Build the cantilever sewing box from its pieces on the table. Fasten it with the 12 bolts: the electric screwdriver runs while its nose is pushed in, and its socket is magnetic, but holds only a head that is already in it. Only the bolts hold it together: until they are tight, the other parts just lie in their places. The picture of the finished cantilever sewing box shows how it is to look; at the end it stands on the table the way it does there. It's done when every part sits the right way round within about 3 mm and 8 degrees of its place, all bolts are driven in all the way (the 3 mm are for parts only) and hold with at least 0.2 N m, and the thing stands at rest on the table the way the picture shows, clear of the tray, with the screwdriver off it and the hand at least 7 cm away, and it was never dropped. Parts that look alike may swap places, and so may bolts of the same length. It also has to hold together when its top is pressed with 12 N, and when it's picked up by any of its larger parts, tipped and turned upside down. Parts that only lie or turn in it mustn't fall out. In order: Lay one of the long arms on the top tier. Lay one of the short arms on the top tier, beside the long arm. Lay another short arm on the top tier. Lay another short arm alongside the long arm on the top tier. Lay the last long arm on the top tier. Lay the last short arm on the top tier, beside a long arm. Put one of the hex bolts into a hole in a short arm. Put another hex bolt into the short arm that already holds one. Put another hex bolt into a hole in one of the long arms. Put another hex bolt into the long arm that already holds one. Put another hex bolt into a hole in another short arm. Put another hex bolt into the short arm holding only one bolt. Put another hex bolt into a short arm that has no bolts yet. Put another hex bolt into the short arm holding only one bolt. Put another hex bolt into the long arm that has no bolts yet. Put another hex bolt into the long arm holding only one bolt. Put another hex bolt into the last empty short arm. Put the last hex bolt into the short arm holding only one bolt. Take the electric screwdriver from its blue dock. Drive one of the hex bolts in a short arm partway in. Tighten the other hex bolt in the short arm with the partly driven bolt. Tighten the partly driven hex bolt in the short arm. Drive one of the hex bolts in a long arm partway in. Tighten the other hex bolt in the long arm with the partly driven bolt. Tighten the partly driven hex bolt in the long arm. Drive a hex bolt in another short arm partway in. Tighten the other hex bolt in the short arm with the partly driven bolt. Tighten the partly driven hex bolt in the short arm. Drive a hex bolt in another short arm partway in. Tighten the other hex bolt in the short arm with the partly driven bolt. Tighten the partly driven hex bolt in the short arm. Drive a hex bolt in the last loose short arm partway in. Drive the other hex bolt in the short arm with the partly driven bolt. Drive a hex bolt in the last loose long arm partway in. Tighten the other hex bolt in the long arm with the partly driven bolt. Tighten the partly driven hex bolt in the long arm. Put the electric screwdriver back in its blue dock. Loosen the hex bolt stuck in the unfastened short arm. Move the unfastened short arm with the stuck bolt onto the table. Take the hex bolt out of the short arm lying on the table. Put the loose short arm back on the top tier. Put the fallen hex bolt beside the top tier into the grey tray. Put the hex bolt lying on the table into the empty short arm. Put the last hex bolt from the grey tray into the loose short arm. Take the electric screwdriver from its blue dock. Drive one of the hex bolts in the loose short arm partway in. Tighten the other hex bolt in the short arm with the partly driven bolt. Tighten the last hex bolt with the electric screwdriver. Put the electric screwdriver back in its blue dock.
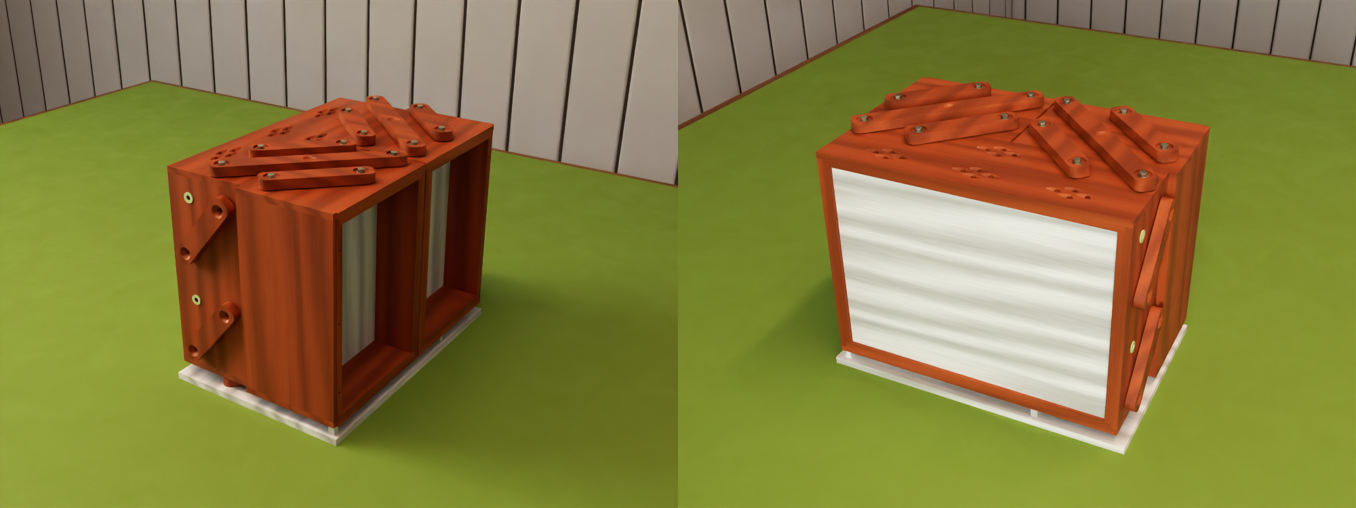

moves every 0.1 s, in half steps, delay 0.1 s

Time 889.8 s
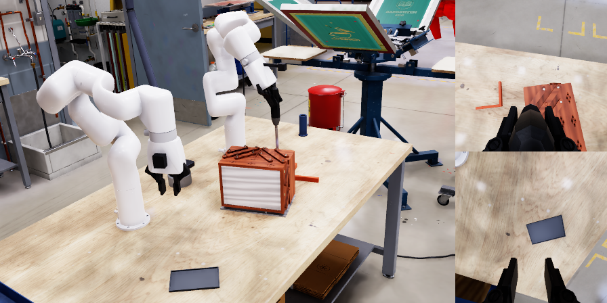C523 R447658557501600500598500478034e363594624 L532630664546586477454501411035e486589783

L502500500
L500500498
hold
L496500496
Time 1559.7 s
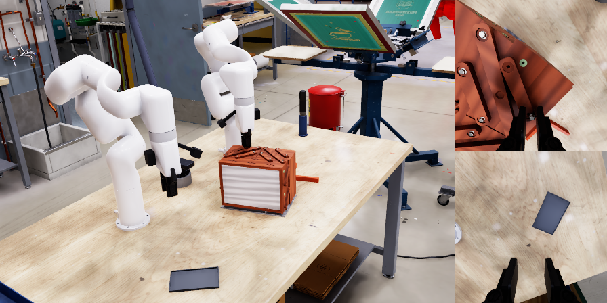C523 R446658557500600499544499410034e369591631 L504673676500600499480501598013e473590776

L500500498502564500500
L500500500500564500500
L498500500500564500500
L502500502500564500500
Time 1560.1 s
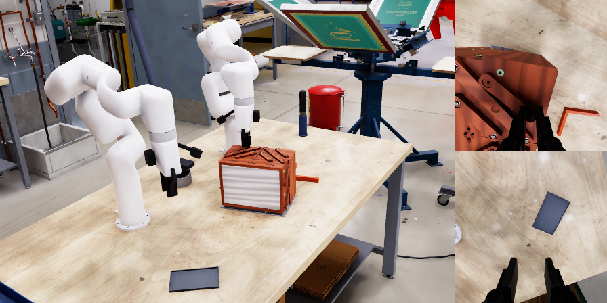C523 R446658557500600499544499410034e369591631 L504673676499600499526501596013e476589776

L500500500500564500500
L500500500500564500500
L500502502500564500500
L500500500500566500500
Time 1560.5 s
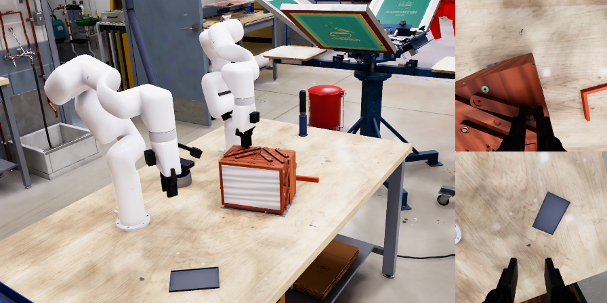C523 R446658557500600499544499410034e369591631 L505673676499600500566501575013e478589777

L502500500500564502500
L500500500500564502500
L500500500500566500500
L500500500500564500500
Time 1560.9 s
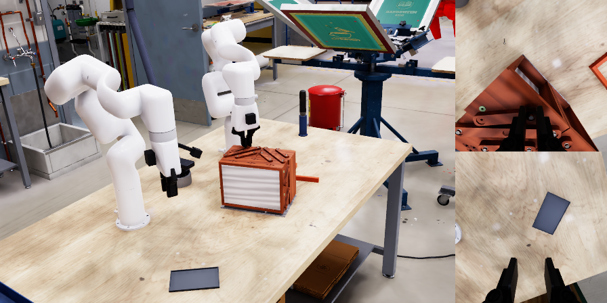C523 R446658557500600499544499410034e369591631 L505673676498600500593501537013e481588777

L500500498500564500500
L500500498500564500500
L498500500500566500500
L500500500500566500500
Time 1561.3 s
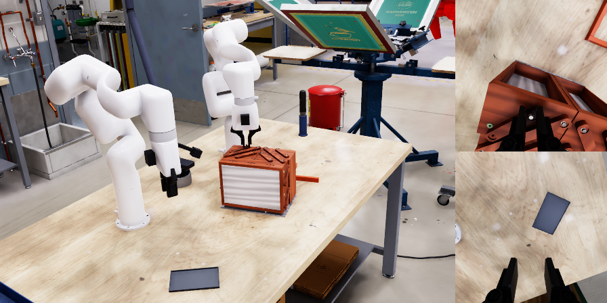C523 R446658557500600499544499410034e369591631 L505673675499600501600501491013e483588777

L500500500500566500500
L500500500500564500500
L498500500500564500500
L500500502500556500500
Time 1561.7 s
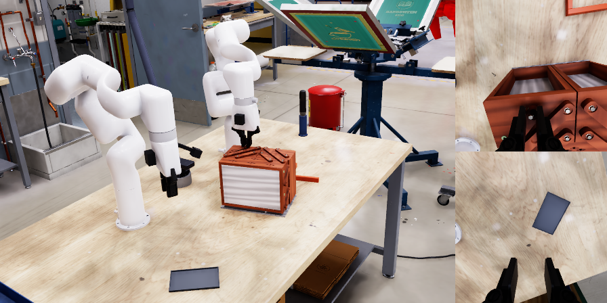C523 R446658557500600499544499410034e369591631 L504673675499600501585501447013e485588778

L500500500500532500500
hold
hold
hold
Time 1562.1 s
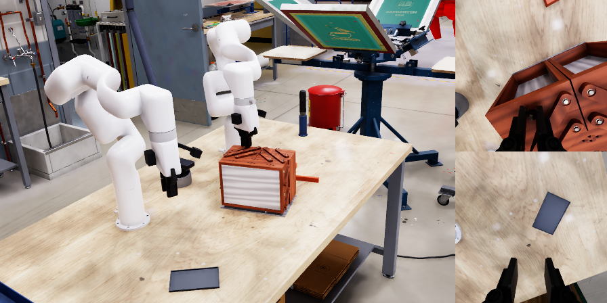C523 R446658557500600499544499410034e369591631 L504673675500600501569501427013e486588778

hold
hold
hold
hold
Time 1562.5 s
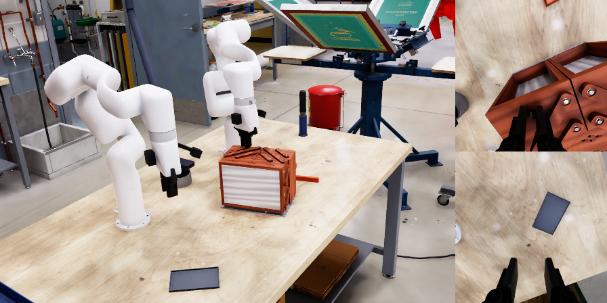C523 R446658557500600499544499410034e369591631 L504673675499600501569501427013e486588778

hold
hold
L500500500500500500487
hold
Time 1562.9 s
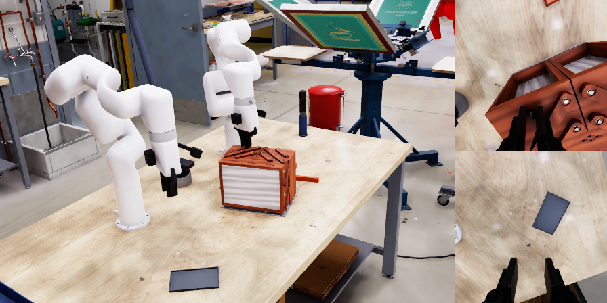C523 R446658557500600499544499410034e369591631 L504673675499600501569501428013e486588778

hold
hold
hold
hold
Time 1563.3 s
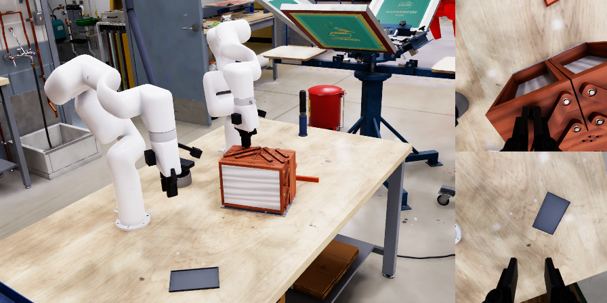C523 R446658557500600499544499410034e369591631 L504673676499600501569501428006e486588778

hold
hold
hold
hold
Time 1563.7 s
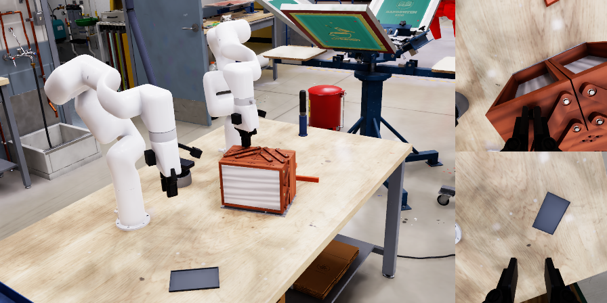C523 R446658557500600499544499410034e369591631 L504673675499600501569501428006e486588778

hold
hold
hold
hold
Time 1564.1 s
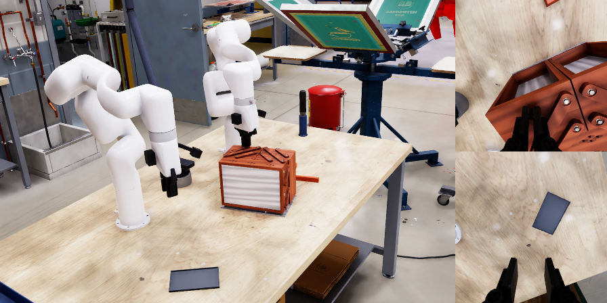C523 R446658557500600499544499410034e369591631 L504673675499600501569501427006e486588778

hold
hold
hold
hold
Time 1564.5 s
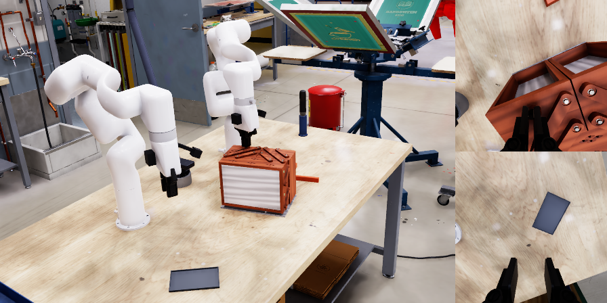C523 R446658557500600499544499410034e369591631 L504673675499600501569501428006e486588778

hold
hold
hold
hold
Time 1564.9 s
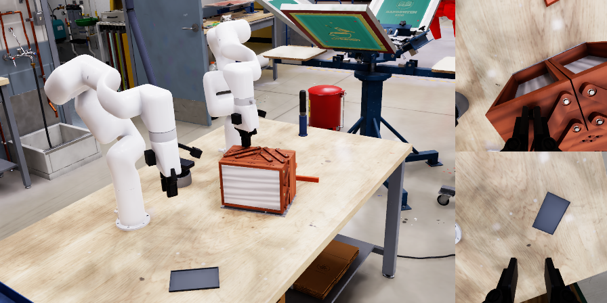C523 R446658557500600499544499410034e369591631 L504673675499600501569501428006e486588778

hold
hold
hold
hold
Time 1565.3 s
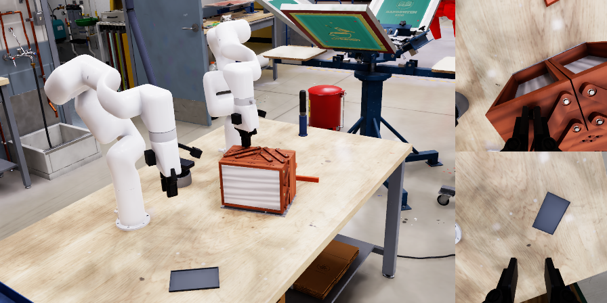C523 R446658557500600499544499410034e369591631 L504673675499600501569501428006e486588778

hold
hold
hold
hold
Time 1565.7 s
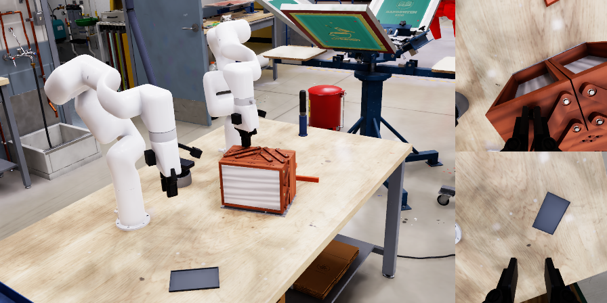C523 R446658557500600499544499410034e369591631 L504673675499600501569501428006e486588778

hold
hold
hold
hold
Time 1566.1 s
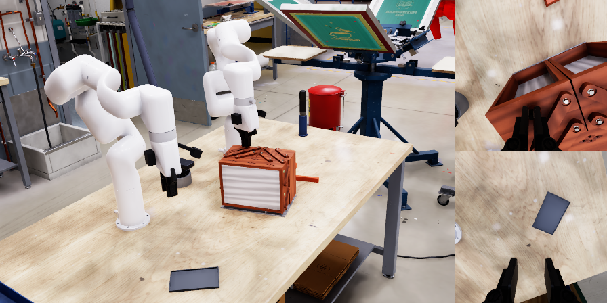C523 R446658557500600499544499410034e369591631 L504673675499600501569501428006e486588778

hold
L500500500500498500500
L500500500500482500500
L500500500500464500500
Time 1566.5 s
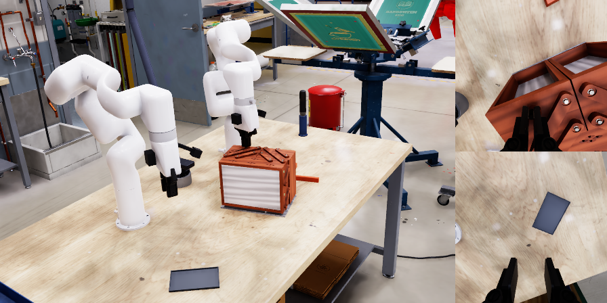C523 R446658557500600499544499410034e369591631 L504673675499600501569501428006e486588778

L500500500500454500500
L502500500500452500500
L502500500500450500500
L500498500500452500500
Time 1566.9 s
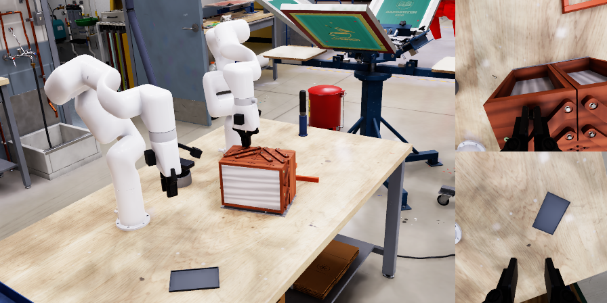C523 R446658557500600499544499410034e369591631 L504673675499600501587501451006e485588778

L500498500500468500500
hold
L500500500500498500500
hold
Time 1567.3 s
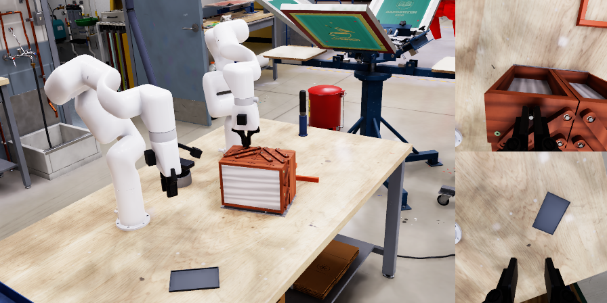C523 R446658557500600499544499410034e369591631 L505673675499600501596501472006e484588778

hold
L500500500500488500500
L500500500500470500500
L500500500500458500500
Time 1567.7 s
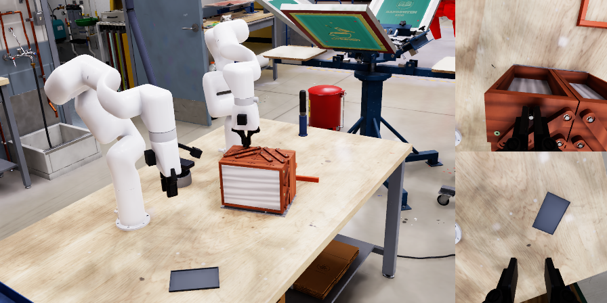C523 R446658557500600499544499410034e369591631 L505673675499600501597501474006e484588778

L500500500500456500500
L500498502500456500500
L500500502500456500500
L500500502500466500500
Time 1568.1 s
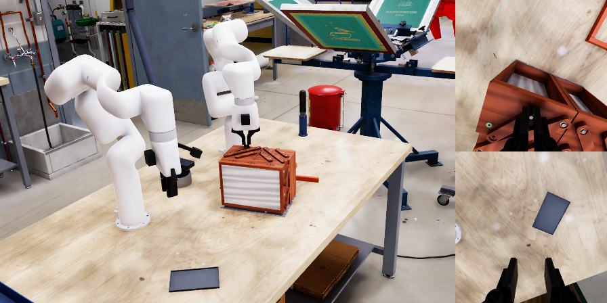C523 R446658557500600499544499410034e369591631 L505673676499600500600501503006e482588777

L500500500502484500500
hold
hold
hold
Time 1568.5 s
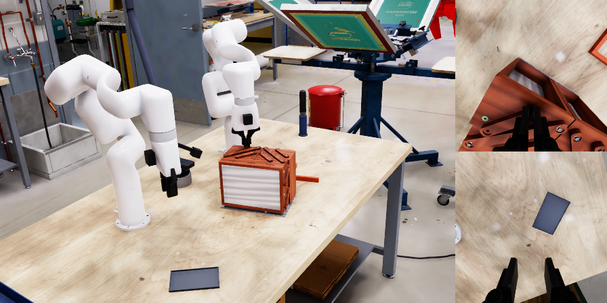C523 R446658557500600499544499410034e369591631 L505673676499600500598501519006e482588777

L500500500500492500500
L500500500500474500500
L500500500500460500500
L500500502500456500500
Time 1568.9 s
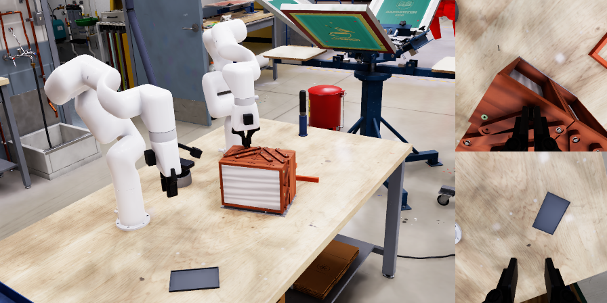C523 R446658557500600499544499410034e369591631 L505673676499600500597501526006e481588777

L500500502500456500500
L498500502500454500500
L498500500500464500500
L498500500500482500500
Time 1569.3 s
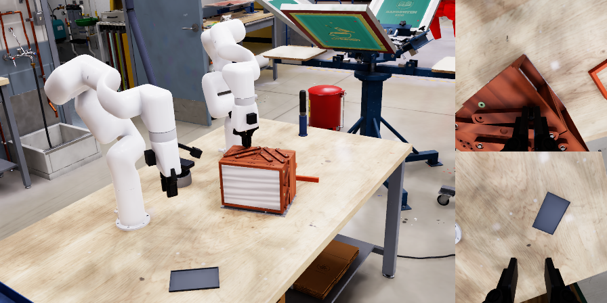C523 R446658557500600499544499410034e369591631 L505673676499600500584501554006e480589777

hold
hold
hold
L500500500500494500500
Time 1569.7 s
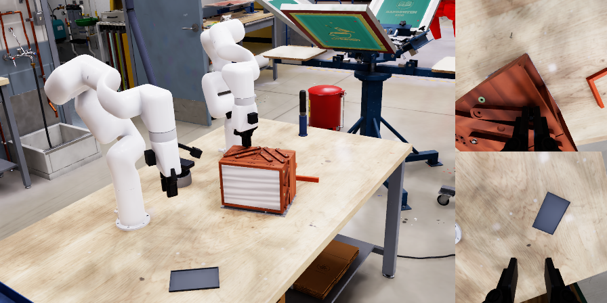C523 R446658557500600499544499410034e369591631 L505673676499600500579501561006e479589777

L500498500500478500500
L500498500500462502500
L500498500500456500500
L500498500500456500500
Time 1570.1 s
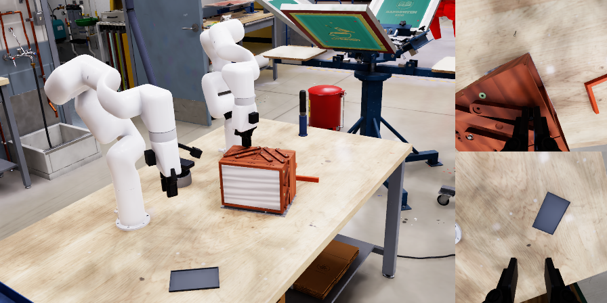C523 R446658557500600499544499410034e369591631 L505673676499600499570501571006e479589777

L500500500500454500500
L500500500500462500500
L500500500500478500500
hold
